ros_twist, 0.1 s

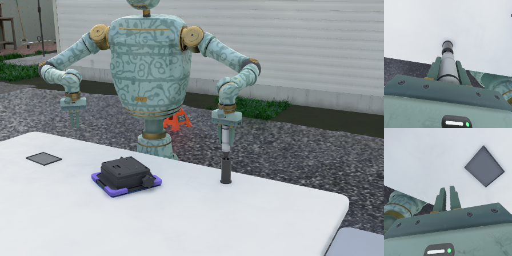R 353 -239 162, 0 0 -100, 50 -86 0, 11. L 423 485 174, 1 0 -100, -26 -97 0, 34. Base. Camera 2069 875 742, -91 -29 -29, -30 95 -1

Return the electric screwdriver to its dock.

right_twist: {linear: {x: 0.000, y: 0.000, z: 0.000}, angular: {x: 0.00, y: 0.00, z: 0.00}}
right_gripper: {position: 0.011}
left_twist: {linear: {x: -0.005, y: 0.006, z: -0.022}, angular: {x: 0.00, y: 0.00, z: 0.00}}
left_gripper: {position: 0.000}
cmd_vel: {linear: {x: 0.000, y: 0.000}, angular: {z: 0.00}}
